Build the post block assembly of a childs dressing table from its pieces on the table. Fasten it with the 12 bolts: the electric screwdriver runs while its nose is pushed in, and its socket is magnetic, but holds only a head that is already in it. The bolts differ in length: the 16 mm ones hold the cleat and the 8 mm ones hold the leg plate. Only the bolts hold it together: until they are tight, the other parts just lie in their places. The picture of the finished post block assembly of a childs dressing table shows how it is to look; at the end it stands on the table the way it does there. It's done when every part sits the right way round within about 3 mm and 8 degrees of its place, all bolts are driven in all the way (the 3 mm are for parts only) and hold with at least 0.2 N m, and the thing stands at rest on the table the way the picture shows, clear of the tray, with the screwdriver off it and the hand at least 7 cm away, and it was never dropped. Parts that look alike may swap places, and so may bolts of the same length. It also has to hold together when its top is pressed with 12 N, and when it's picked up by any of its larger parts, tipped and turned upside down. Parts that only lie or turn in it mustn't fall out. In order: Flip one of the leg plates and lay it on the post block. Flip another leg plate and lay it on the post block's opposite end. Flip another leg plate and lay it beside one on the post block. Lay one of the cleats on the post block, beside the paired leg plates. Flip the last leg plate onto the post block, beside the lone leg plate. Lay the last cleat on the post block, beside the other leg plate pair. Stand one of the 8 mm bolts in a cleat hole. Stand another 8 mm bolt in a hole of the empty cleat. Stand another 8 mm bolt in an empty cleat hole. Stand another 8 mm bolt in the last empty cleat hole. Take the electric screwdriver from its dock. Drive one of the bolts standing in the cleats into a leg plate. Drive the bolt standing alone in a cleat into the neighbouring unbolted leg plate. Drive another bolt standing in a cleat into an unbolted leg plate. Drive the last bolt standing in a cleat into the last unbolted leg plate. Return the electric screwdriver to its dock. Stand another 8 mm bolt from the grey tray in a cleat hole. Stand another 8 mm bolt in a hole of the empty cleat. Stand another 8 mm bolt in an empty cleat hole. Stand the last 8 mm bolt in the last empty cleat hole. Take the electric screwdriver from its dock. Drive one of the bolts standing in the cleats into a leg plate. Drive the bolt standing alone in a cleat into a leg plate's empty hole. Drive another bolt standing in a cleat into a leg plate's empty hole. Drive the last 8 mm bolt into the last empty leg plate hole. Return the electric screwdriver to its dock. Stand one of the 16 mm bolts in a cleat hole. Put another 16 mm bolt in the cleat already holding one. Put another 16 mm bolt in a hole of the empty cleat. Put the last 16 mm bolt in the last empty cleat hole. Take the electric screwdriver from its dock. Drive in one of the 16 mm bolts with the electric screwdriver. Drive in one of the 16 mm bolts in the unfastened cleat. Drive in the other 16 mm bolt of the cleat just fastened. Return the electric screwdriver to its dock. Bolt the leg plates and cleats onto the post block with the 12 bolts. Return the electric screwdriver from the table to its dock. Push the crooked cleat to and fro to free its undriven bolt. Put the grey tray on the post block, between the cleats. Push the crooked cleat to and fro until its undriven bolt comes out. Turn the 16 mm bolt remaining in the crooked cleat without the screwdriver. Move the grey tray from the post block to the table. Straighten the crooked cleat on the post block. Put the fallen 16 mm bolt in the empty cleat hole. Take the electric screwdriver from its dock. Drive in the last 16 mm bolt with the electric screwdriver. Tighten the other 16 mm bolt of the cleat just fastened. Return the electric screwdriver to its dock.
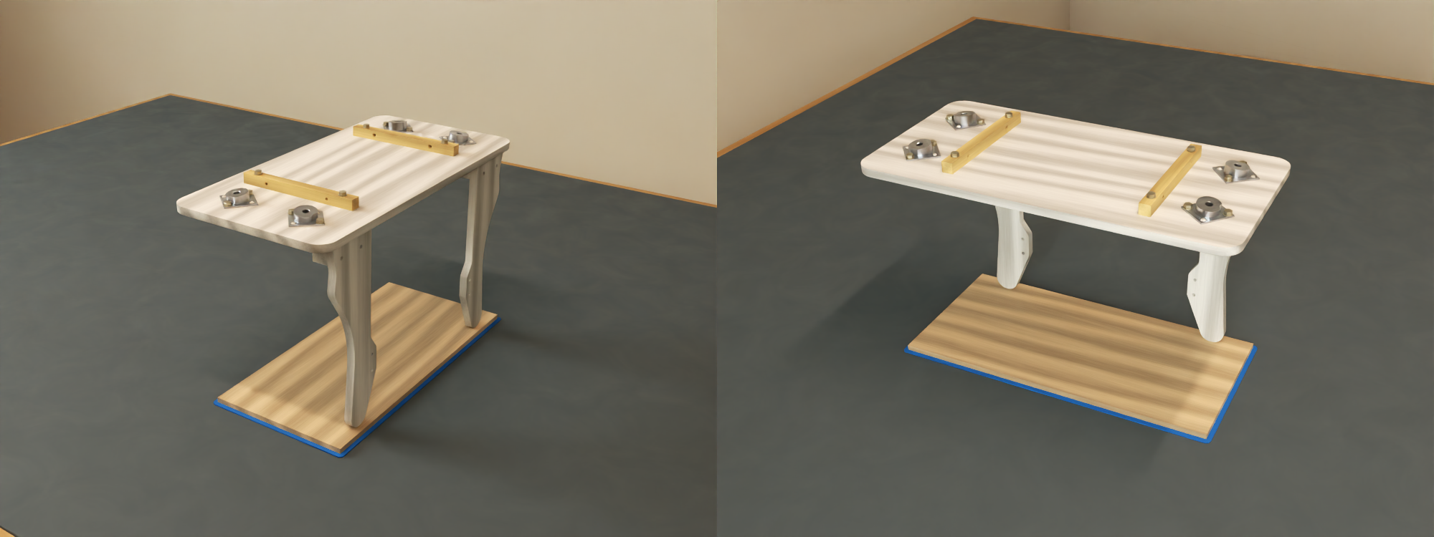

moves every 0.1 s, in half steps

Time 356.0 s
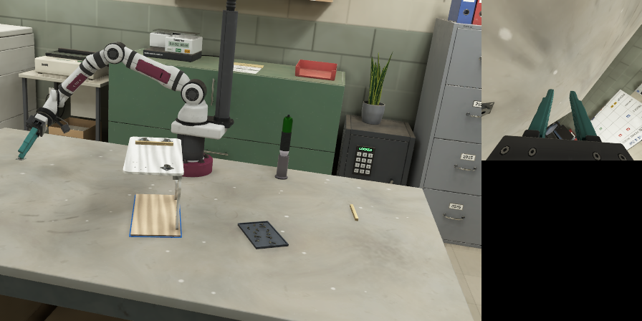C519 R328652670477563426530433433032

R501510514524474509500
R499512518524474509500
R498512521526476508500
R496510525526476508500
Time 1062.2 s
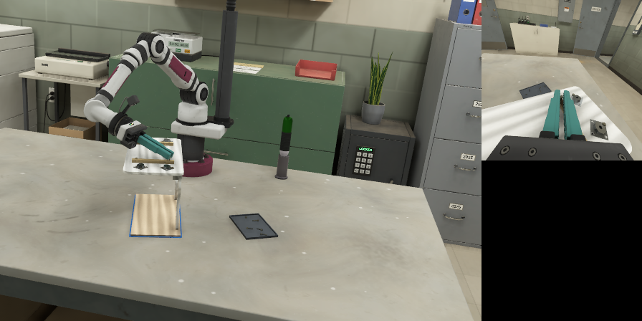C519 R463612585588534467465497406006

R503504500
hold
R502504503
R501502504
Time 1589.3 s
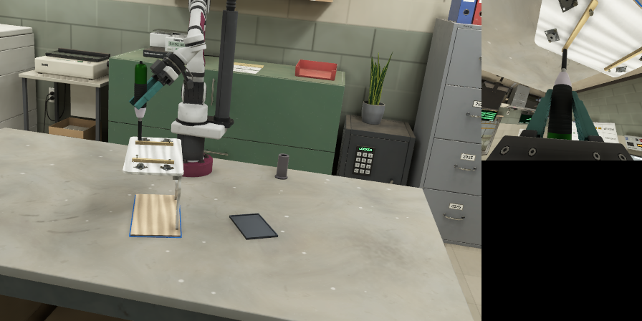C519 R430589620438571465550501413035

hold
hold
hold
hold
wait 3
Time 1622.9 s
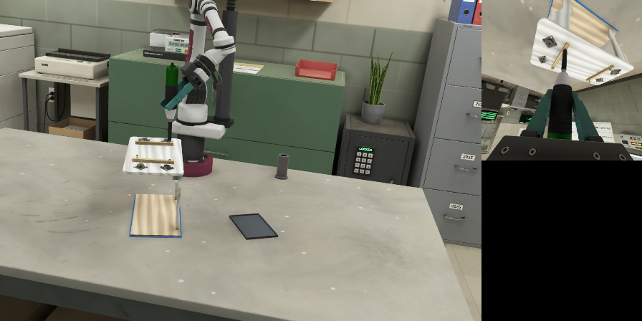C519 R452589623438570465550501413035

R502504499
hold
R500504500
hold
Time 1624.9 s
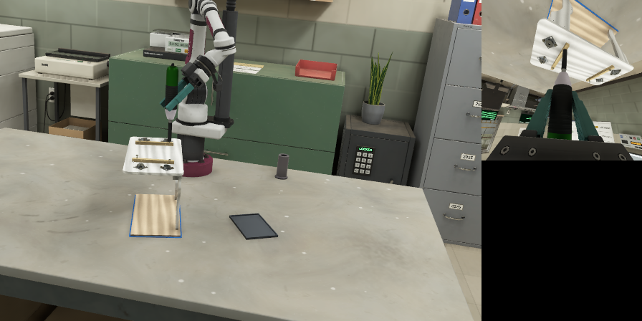C519 R452589623438570465550501413035

hold
hold
hold
hold
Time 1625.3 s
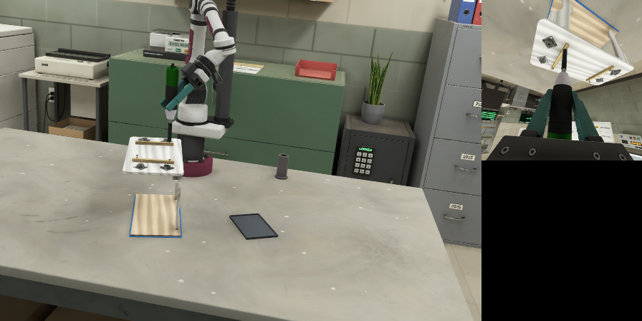C519 R452589623438570465550501413035

hold
hold
hold
hold
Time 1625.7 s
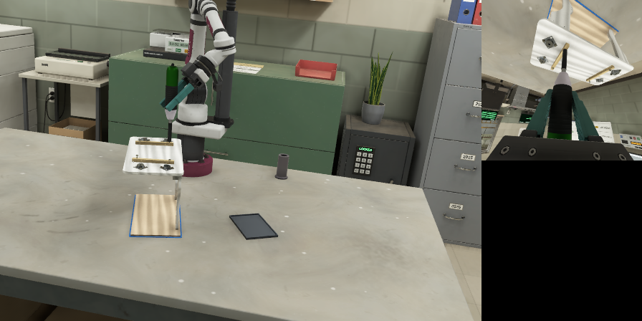C519 R452589623438570465550501413035

hold
hold
hold
hold
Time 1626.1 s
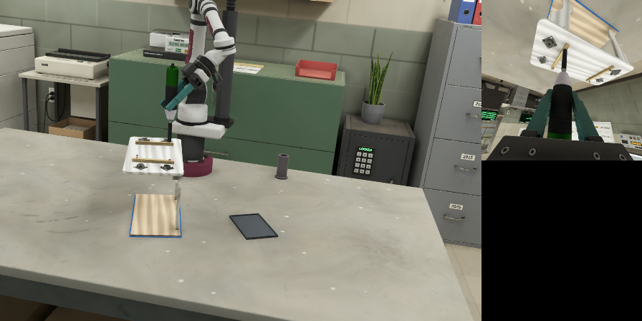C519 R452589623438570465550501413035

hold
hold
hold
hold
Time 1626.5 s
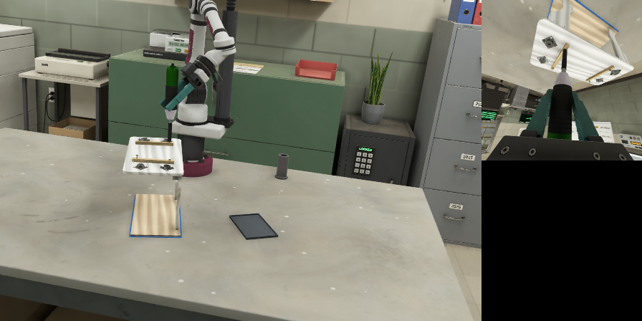C519 R452589623438570465550501413035

hold
hold
hold
hold
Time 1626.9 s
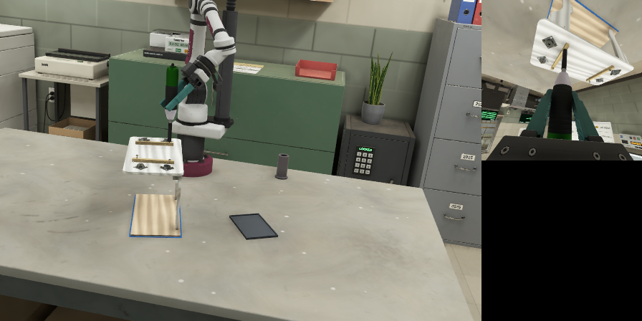C519 R452589623438570465550501413035

hold
hold
hold
hold
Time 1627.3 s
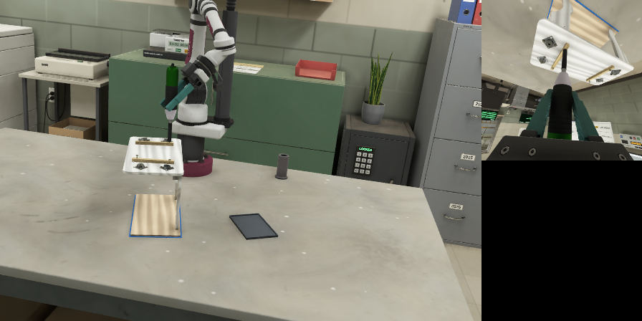C519 R452589623438570465550501413035

hold
hold
hold
hold
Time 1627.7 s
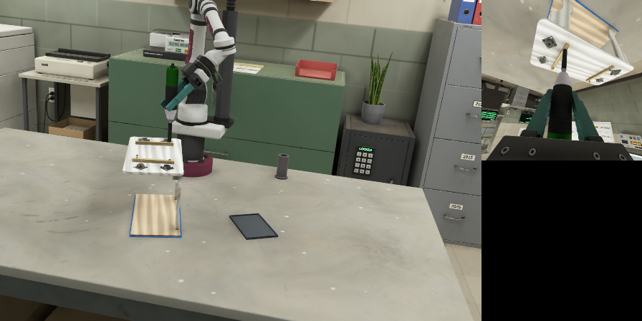C519 R452589623438570465550501413035

hold
hold
hold
hold
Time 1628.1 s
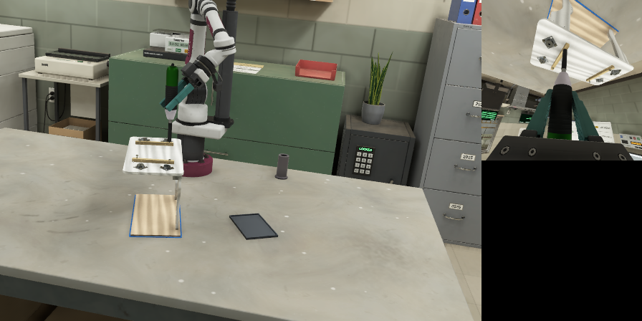C519 R452589623438570465550501413035

hold
hold
hold
hold
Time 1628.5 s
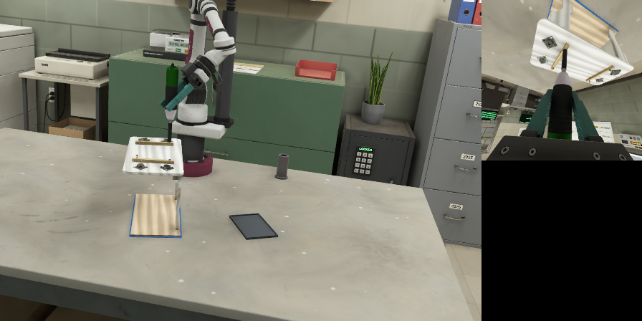C519 R452589623438570465550501413035

hold
hold
hold
hold
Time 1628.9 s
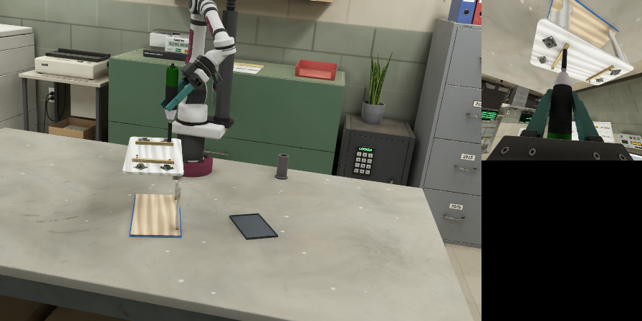C519 R452589623438570465550501413035

hold
hold
hold
hold
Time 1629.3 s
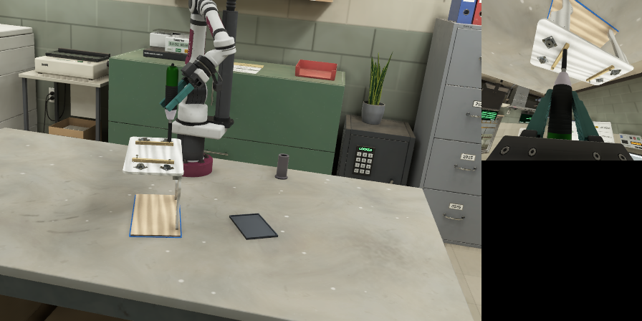C519 R452589623438570465550501413035

hold
hold
hold
hold
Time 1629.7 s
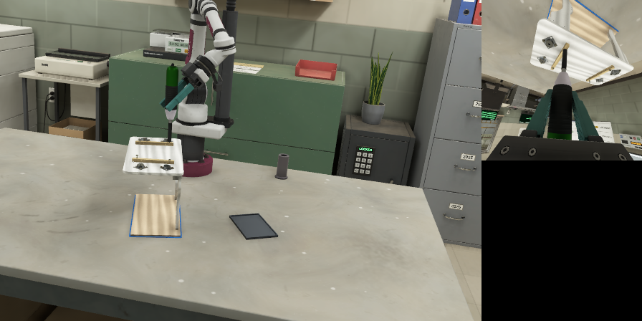C519 R452589623438570465550501413035

hold
hold
hold
hold
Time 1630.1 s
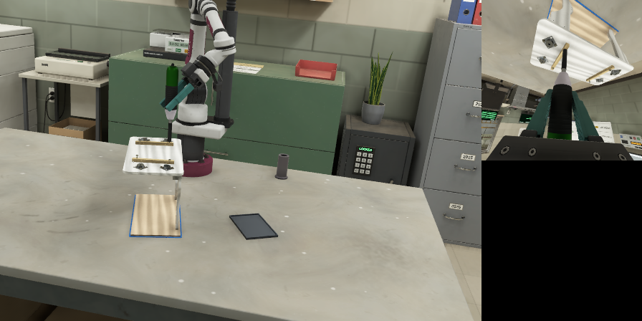C519 R452589623438570465550501413035

hold
hold
hold
hold
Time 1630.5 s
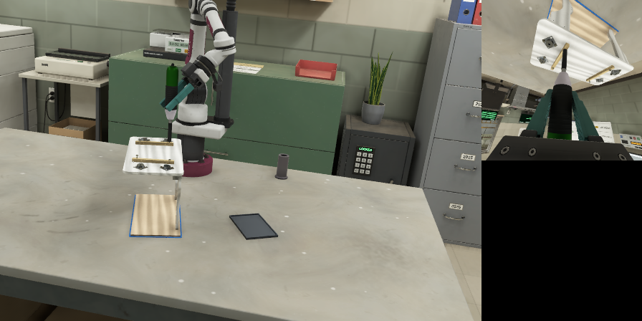C519 R452589623438570465550501413035

hold
R500504500
hold
R500504500
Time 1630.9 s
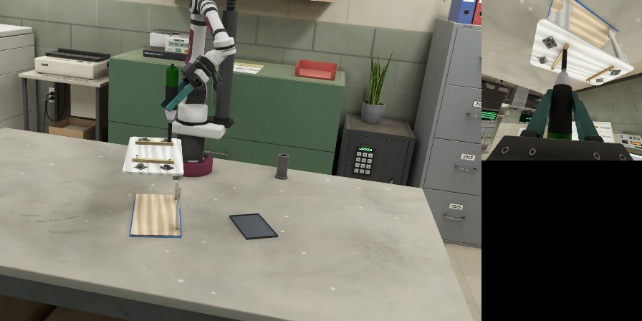C519 R452589623438570465550500413035

hold
hold
R500504500
hold
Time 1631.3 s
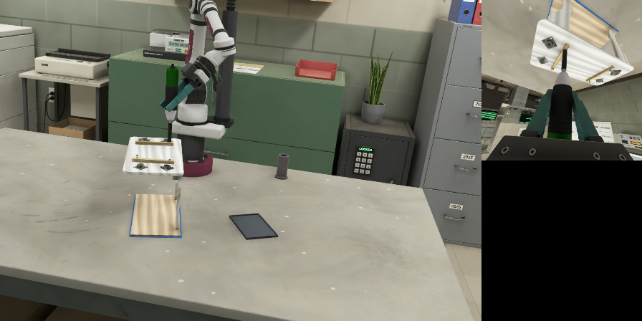C519 R452590623438570465550500413035

hold
R499504498
hold
hold
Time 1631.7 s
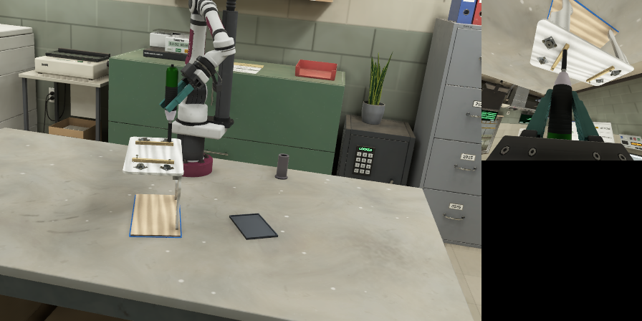C519 R452590623438570465550501413035

hold
hold
hold
hold
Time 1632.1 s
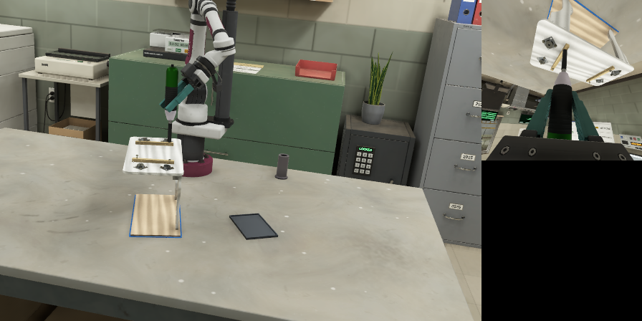C519 R452590623438570465550501413035

hold
hold
hold
R500504500
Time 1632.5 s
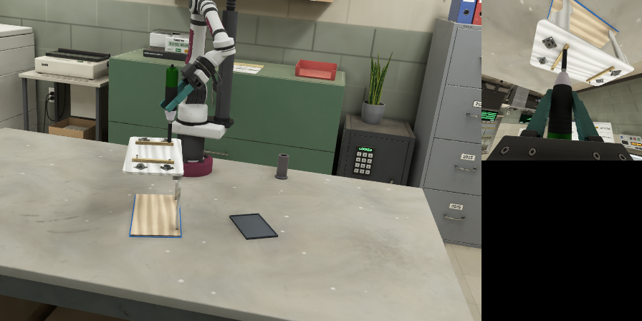C519 R452590623438570465550501413035

hold
hold
hold
R500504500
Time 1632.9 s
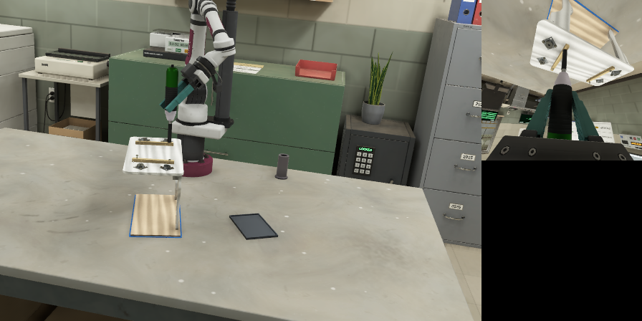C519 R452590623438570465550500413035

hold
hold
R500504500
hold
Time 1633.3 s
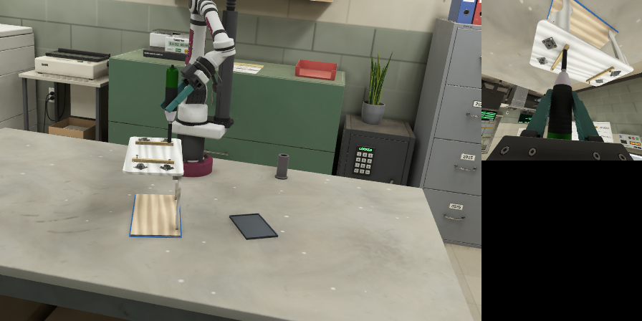C519 R452590623438570464550500414035

R499504498
hold
hold
R500504500
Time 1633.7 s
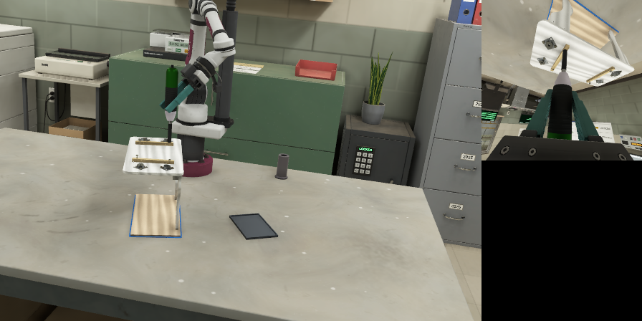C519 R452590623438570465550501413035

hold
R499506498
hold
hold
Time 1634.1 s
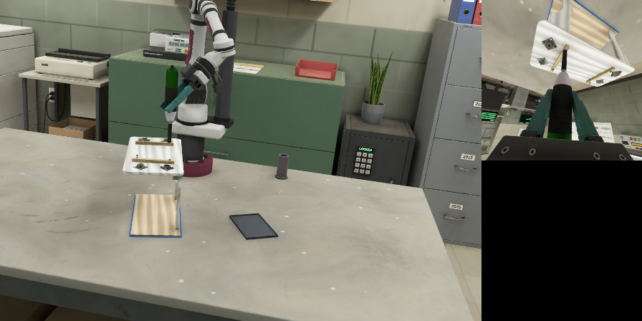C519 R452590623438571465550501413035

hold
hold
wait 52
R500504500
R500502500
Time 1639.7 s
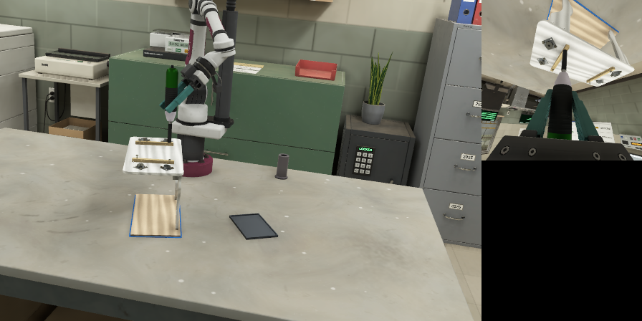C519 R452590623438570465550500413035

R500498500
R500496500
R500490500
R500484500
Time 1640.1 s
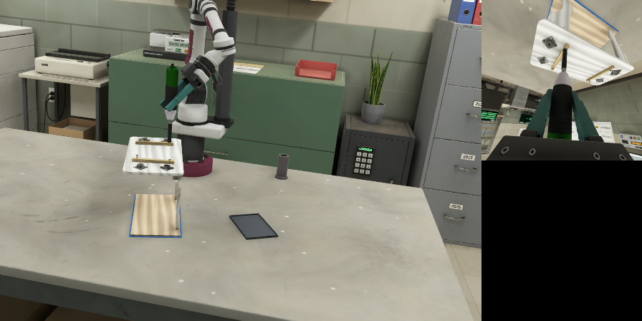C519 R452589623438570465550500413035

R502476499
R509472496
R523474491499502498500
R541482482500502497500
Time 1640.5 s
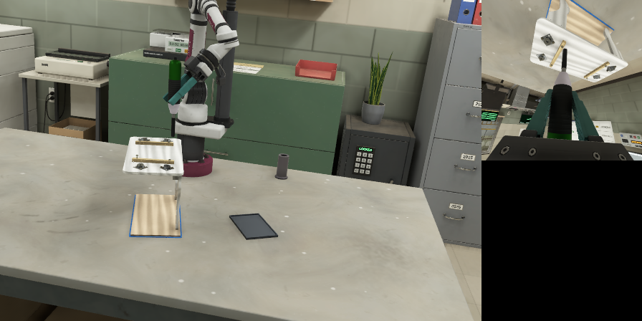C519 R455584622439571465549499413035

R564494475499504496500
R586506471499504496500
R598514475500502493500
R603518478498502491500
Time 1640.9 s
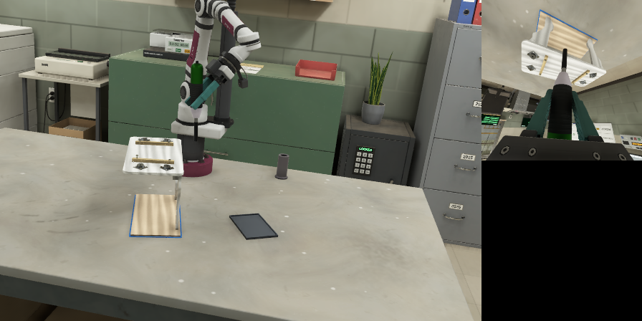C519 R473585617440573467546498411035

R605520487
R607522500498500494500
R606522509500500493500
R605520514500500493500
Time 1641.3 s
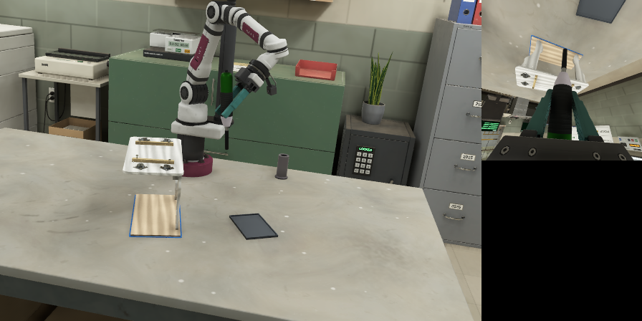C519 R495590618443575467545495411035

R604520523500498493500
R600520531
R598520542501498494500
R594520550501498494500
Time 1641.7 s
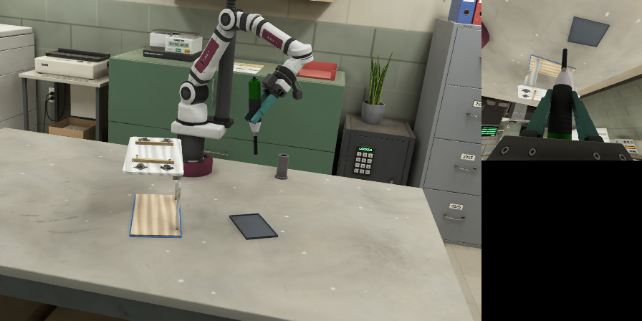C519 R516594625445577466546494411035

R591522559499496496500
R586524568500496497500
R578524574503496498500
R571522579504494499500
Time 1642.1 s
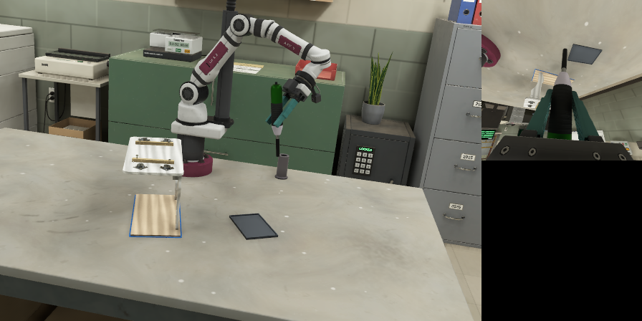C519 R531598638447577465548493412035

R565520584503494500500
R558520589501494502500
R551518592501494502500
R542518596502492503500
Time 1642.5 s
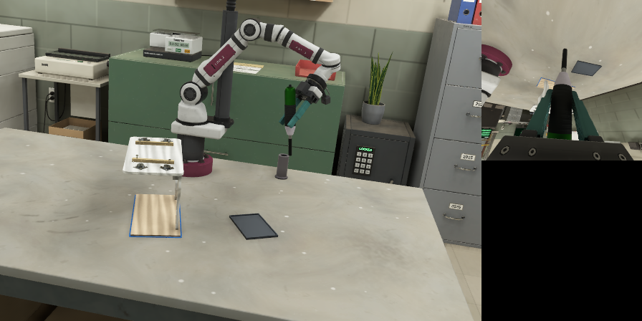C519 R545603658448577462553494415035

R534518599502492503500
R528518601502494503500
R521518602501494504500
R515516604500492507500
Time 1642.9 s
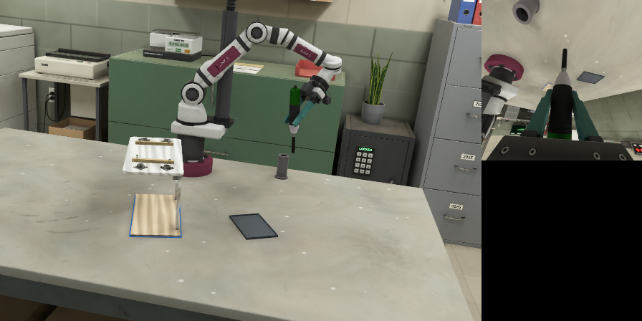C519 R550607680447575459558496418035

R505516601500492507500
R495516598500492507500
R491520589499494506500
R489524573499494506500
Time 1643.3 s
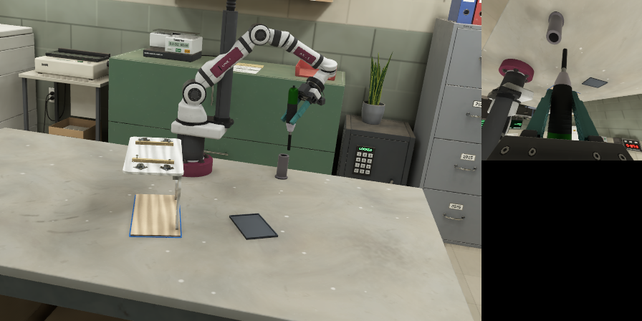C519 R549611699447572455563498422035

R491532552
R493540528500498503500
R497546512
R498546504
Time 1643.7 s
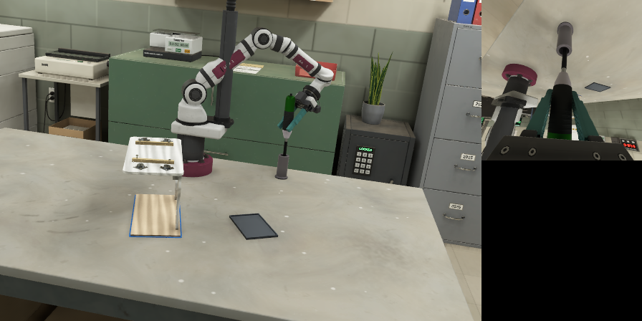C519 R548620704446570454564499423035

R498546501
R497548500
R497548500
R500542500
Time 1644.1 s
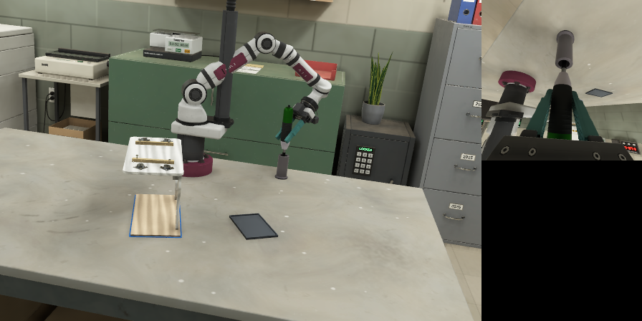C519 R547629704446570454564499423035

R501536502
R501528502
R500522500
R502514499
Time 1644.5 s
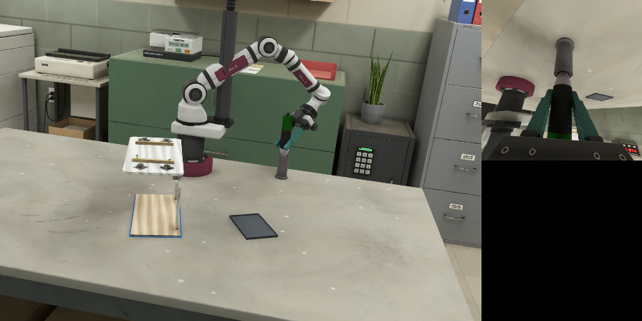C519 R547637704446570454564499423035

R501508502
R501504502
R500502500
R500500500
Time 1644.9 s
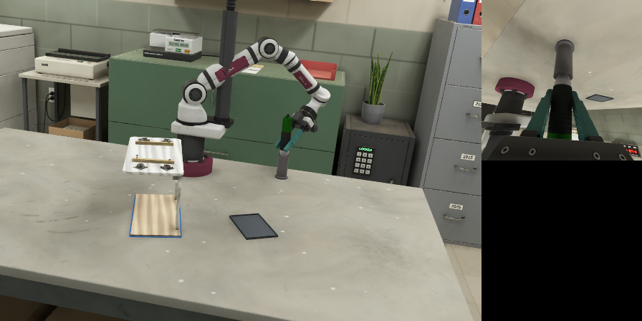C519 R548638704446571454564499423035

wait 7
R500500500500500500520
hold
hold
hold
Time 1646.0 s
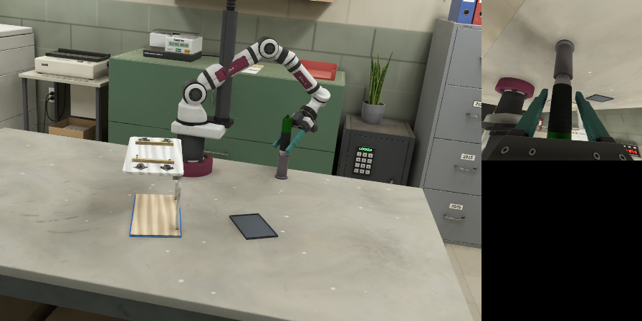C519 R548638704446571454564499423055

hold
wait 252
R505500504
R513498510
R524496519
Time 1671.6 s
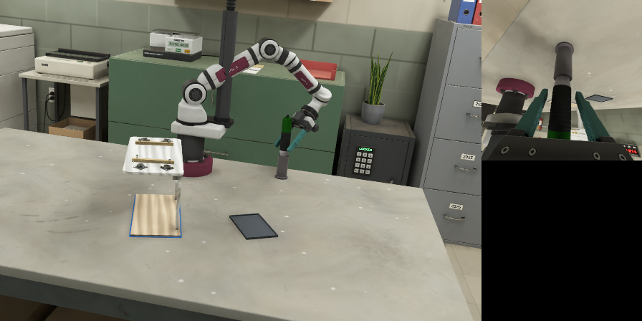C519 R549637706446571454564499423055

R535494527
R544490532
R549484536
R550478530500502497500
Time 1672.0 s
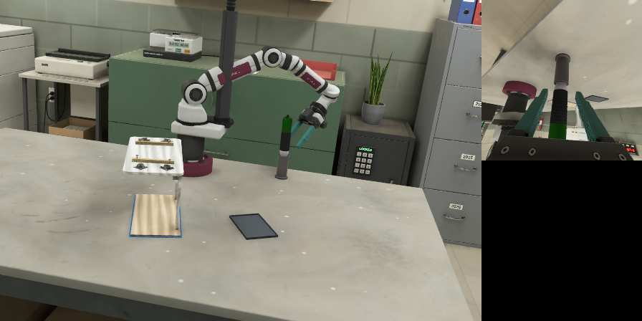C519 R557635712446571454564499423055

R549474519502504496500
R545470494504510492500
R539470469504516489500
R532470439505520486500
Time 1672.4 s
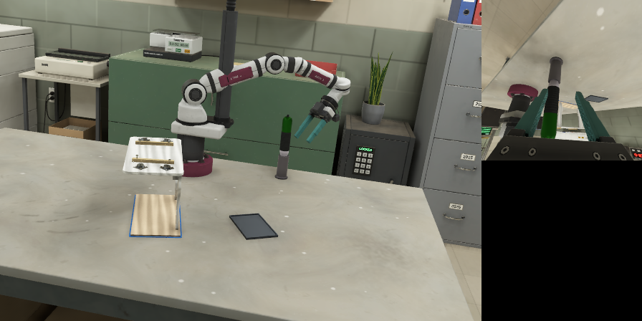C519 R567629712447574460558498419055

R527474415505524484500
R517476402504528482500
R510476396504528485500
R503478396502528486500
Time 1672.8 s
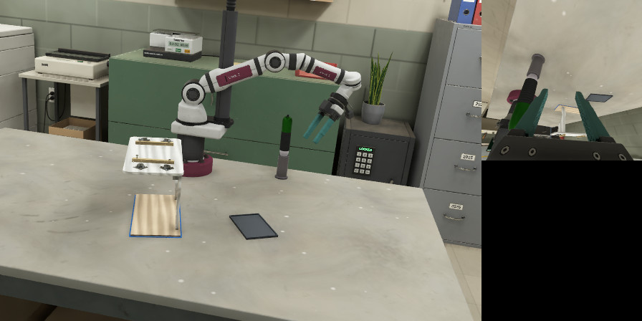C519 R571623690449583475538496408055

R497480395501528484500
R491482397501528484500
R485482399500528487460
R481484400499528488500
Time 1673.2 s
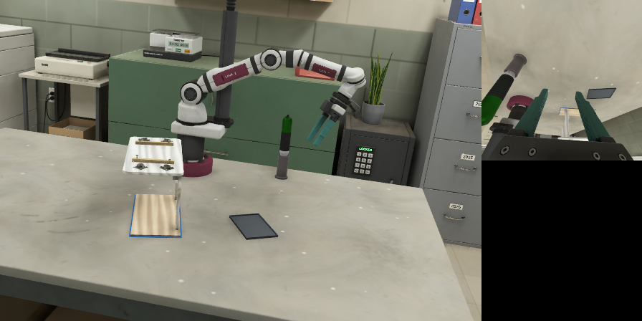C519 R569619668454588487517494402055

R476484401499528488500
R469486401499528488500
R463486400498526487500
R457490402496528488500
